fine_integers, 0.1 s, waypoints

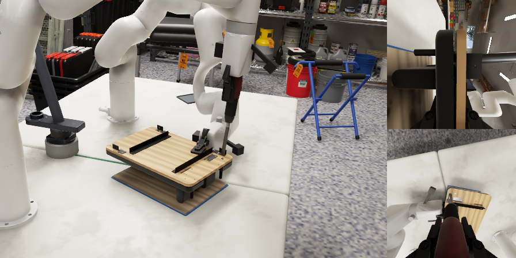R 524 -13 281, -4 -6 -100, -19 -98 7, 34. L 448 -18 82, -14 -99 -2, -1 -2 100, 24. Camera 670 -1010 610, -22 89 -40, 96 26 5
52398,-1340,28123,30595,-2967,-529,3403,44804,-1777,8240,15855,-1190,-1029,2429

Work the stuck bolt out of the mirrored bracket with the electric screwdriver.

52449,-1278,28104,30627,-1632,-380,88,44432,-2203,7713,16189,-1107,-990,27
